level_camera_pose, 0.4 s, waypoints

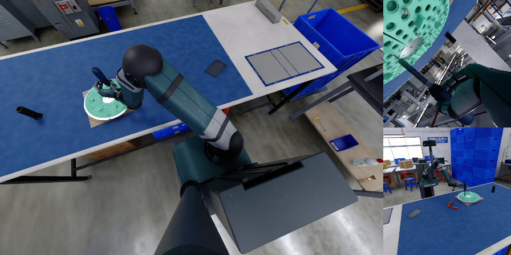R -469 556 486, -40 2 92, -92 0 -40, 24, tips 16 29 123, 22 67 125, 4 68 124. Base. Camera 721, 0 93 36, 100 0 0
R383639371460502592408500460024t500500500i500500500m500500500 B500500500

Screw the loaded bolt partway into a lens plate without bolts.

R383640371460502592408500460009t502525491i498482495m500491497
